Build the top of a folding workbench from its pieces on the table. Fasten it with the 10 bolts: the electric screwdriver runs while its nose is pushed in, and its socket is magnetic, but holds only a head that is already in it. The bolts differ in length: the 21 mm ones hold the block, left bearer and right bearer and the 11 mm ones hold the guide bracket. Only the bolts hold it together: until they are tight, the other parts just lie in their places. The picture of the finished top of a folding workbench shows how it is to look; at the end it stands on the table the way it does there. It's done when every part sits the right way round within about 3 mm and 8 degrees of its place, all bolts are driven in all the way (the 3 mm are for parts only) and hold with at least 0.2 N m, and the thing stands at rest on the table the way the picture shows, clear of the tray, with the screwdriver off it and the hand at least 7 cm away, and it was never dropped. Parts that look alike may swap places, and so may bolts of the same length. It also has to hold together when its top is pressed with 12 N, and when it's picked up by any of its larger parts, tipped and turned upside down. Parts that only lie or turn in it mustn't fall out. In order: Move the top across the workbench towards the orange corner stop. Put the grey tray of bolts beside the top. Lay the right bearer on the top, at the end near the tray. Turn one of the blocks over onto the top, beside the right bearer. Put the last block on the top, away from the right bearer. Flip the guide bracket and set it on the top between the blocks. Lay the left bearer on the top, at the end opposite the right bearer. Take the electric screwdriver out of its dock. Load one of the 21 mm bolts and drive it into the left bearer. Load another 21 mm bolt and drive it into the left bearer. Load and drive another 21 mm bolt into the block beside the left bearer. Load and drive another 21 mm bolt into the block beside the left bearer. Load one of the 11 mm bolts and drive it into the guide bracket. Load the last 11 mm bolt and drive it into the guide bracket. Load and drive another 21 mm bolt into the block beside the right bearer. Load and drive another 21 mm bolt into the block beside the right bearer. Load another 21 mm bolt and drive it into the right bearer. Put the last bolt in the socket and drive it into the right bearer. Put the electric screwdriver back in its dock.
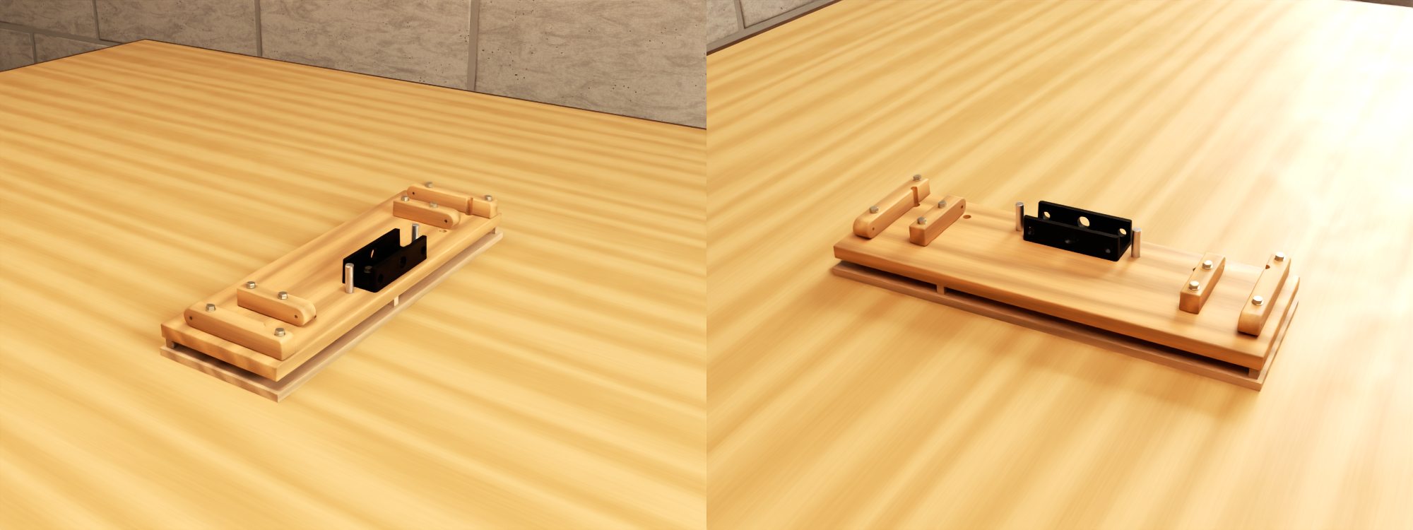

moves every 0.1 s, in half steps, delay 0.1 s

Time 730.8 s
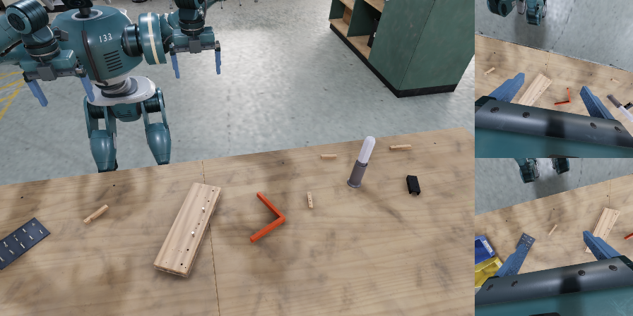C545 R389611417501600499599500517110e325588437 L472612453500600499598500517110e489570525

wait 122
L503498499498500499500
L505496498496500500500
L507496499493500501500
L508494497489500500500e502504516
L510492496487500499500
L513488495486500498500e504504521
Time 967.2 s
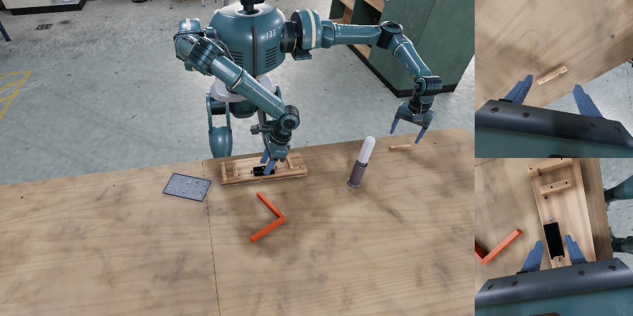C545 R523689430470595495484500599043e480592446 L656687466500600500422500562080e645621539

R500488500
hold
R500500500
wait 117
L500500500499504502489
L500504500500510504500
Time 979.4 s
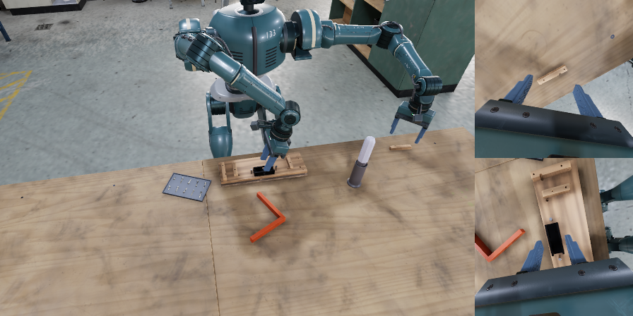C545 R523686431470595495484500599043e479591446 L656687465500600500422500563076e645621539

L503508499500518506482
L503512499497530512500
L504514500496542516486
L504516502494550519500
L504518500491554520486
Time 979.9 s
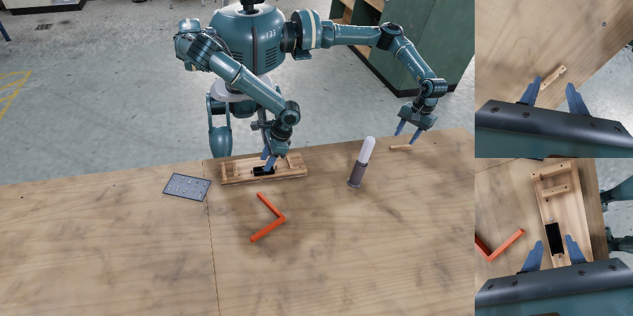C545 R523686431470595495484500599043e479591446 L656690466488599499445494583046e645622538

L506518500490554520500
L506518500488552519500
L506514500489546517500
L504510500490536513500
L502508501492524508500
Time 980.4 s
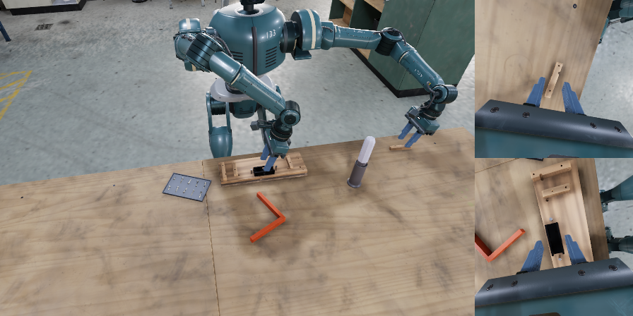C545 R523686431470595495484500599043e479591446 L658694466472596498486498599035e645626534

L502504501496514505500
hold
hold
L500500500
hold
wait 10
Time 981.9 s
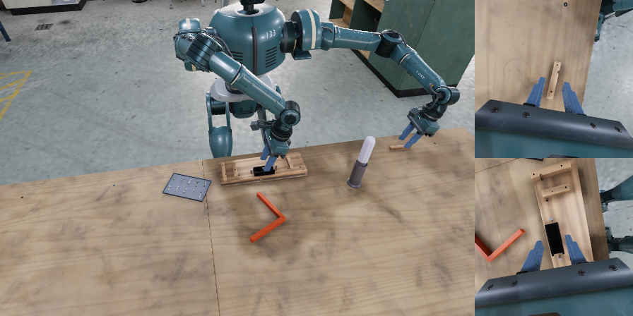C545 R523686431470595495484500599043e479591446 L658695466470595498492499600035e645627534

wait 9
L500502500
L500506500
L500510500
L500516500
L500520500
L500520500
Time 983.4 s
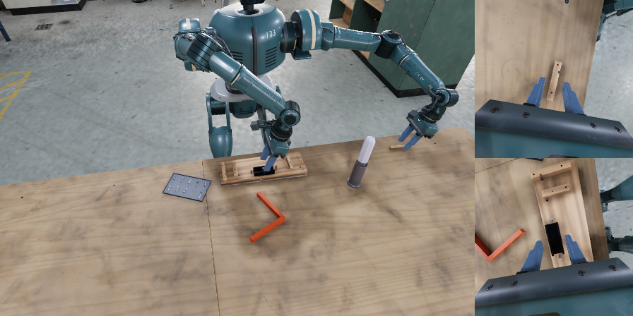C545 R523686431470595495484500599043e479591446 L658698466470595498492499600035e645628533

L500518500e500498496
L500512500
L500506500498500499500
hold
hold
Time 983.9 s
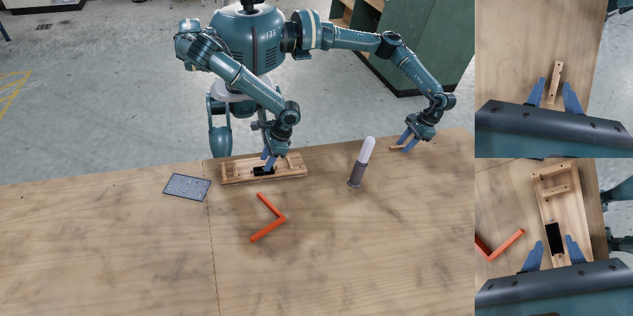C545 R523686431470595495484500599043e479591446 L658701466470595498492500600035e645628532

hold
L500500500500500500465
hold
hold
hold
hold
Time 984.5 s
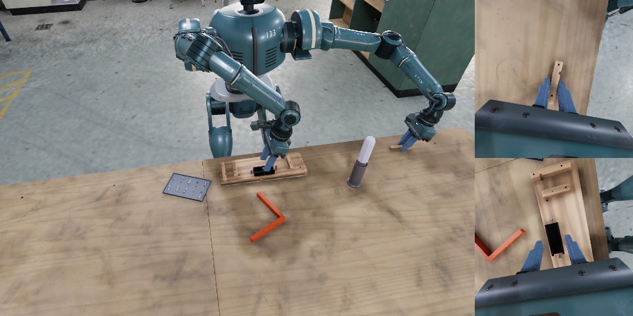C545 R523686431470595495484500599043e479591446 L658701466470595498492500600013e645628533

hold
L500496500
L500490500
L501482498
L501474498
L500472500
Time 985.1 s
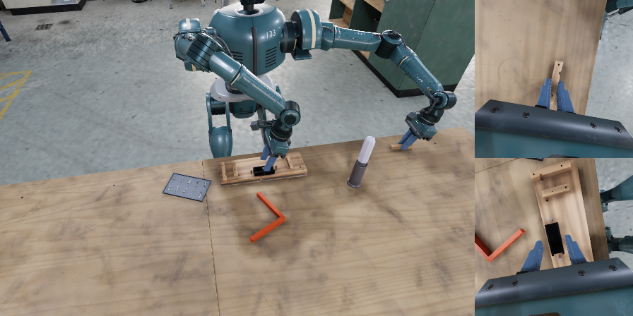C545 R523686431470595495484500599043e479591446 L658698466470595498492500600012e645627533

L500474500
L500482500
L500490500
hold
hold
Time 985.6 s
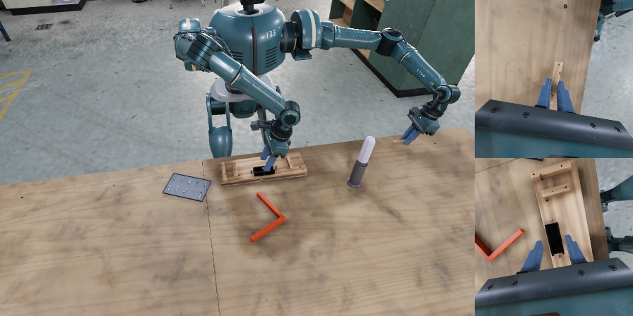C545 R523686431470595495484500599043e479591446 L658693466470595498492500600013e645625534

hold
hold
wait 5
R497498501500498500503 L496500498500498500500
R491494501503490499500 L486498496501494498500
R481486499507480499505 L470496494501486498500
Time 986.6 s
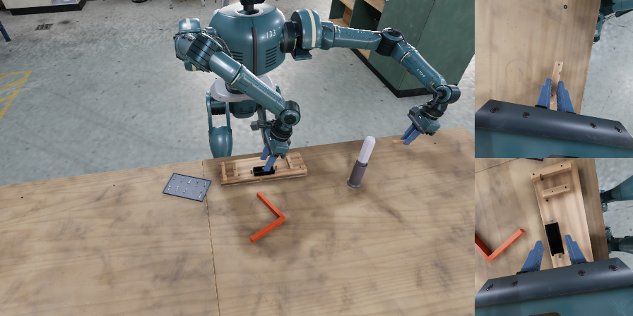C545 R522686431470595495483500598046e478591446 L657693466470595497491500600012e645625534

R467478497510468496500 L448496489503478497500
R453470498515456495504 L429494483504468495500
R442462499517444496500 L411490480505462493500
R437454500517438496504 L402486480502456494500
R435452501518436494500 L400486480502454494500
